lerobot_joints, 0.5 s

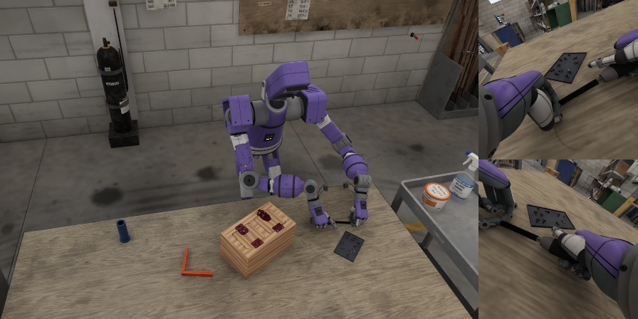R joints 62 -1 -65 81 0 -74 68, 498 135 -10, 0 14 -99, 100 2 0, 0, tips 64 96 79, 21 31 75, 6 27 60, -11 24 60. L joints 34 42 -11 94 53 -52 8, 514 287 -4, 0 -27 -96, -100 7 -3, 0, tips 17 -41 105, 19 -55 108, 7 -44 71, -10 -41 63. Torso joints 416. Base. Camera 1487 -604 1386, -73 22 -64, 27 96 3
{"right_j1.pos": 61.9, "right_j2.pos": -0.6, "right_j3.pos": -64.7, "right_j4.pos": 81.3, "right_j5.pos": 0.3, "right_j6.pos": -74.4, "right_j7.pos": 68.0, "right_grip.pos": 0, "right_thumb_x.pos": 63.6, "right_thumb_y.pos": 96.4, "right_thumb_z.pos": 78.5, "right_index_x.pos": 20.9, "right_index_y.pos": 31.4, "right_index_z.pos": 74.8, "right_middle_x.pos": 5.7, "right_middle_y.pos": 27.2, "right_middle_z.pos": 60.5, "right_ring_x.pos": -11.0, "right_ring_y.pos": 24.4, "right_ring_z.pos": 60.1, "left_j1.pos": 33.6, "left_j2.pos": 41.9, "left_j3.pos": -10.6, "left_j4.pos": 93.9, "left_j5.pos": 53.1, "left_j6.pos": -52.2, "left_j7.pos": 8.1, "left_grip.pos": 0, "left_thumb_x.pos": 16.9, "left_thumb_y.pos": -40.9, "left_thumb_z.pos": 105.2, "left_index_x.pos": 18.7, "left_index_y.pos": -54.7, "left_index_z.pos": 108.1, "left_middle_x.pos": 6.5, "left_middle_y.pos": -43.5, "left_middle_z.pos": 71.4, "left_ring_x.pos": -9.7, "left_ring_y.pos": -40.6, "left_ring_z.pos": 63.3, "t1.pos": 416.3, "forward.pos": 0.0, "left.pos": 0.0, "turn_left.pos": 0.0}

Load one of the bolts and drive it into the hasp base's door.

{"right_j1.pos": 61.2, "right_j2.pos": 1.9, "right_j3.pos": -64.1, "right_j4.pos": 84.7, "right_j5.pos": 1.1, "right_j6.pos": -75.4, "right_j7.pos": 66.8, "right_grip.pos": 0, "right_thumb_x.pos": 64.6, "right_thumb_y.pos": 95.2, "right_thumb_z.pos": 80.2, "right_index_x.pos": 21.2, "right_index_y.pos": 31.0, "right_index_z.pos": 69.0, "right_middle_x.pos": 5.0, "right_middle_y.pos": 30.2, "right_middle_z.pos": 59.6, "right_ring_x.pos": -11.4, "right_ring_y.pos": 27.7, "right_ring_z.pos": 53.6, "left_j1.pos": 33.6, "left_j2.pos": 41.6, "left_j3.pos": -10.8, "left_j4.pos": 94.1, "left_j5.pos": 52.8, "left_j6.pos": -52.1, "left_j7.pos": 8.3, "left_grip.pos": 0, "left_thumb_x.pos": 17.1, "left_thumb_y.pos": -35.8, "left_thumb_z.pos": 105.2, "left_index_x.pos": 18.6, "left_index_y.pos": -59.2, "left_index_z.pos": 107.9, "left_middle_x.pos": 6.4, "left_middle_y.pos": -43.5, "left_middle_z.pos": 71.8, "left_ring_x.pos": -9.8, "left_ring_y.pos": -40.6, "left_ring_z.pos": 63.9, "t1.pos": 416.3, "forward.pos": -0.2, "left.pos": 0.0, "turn_left.pos": 0.0}
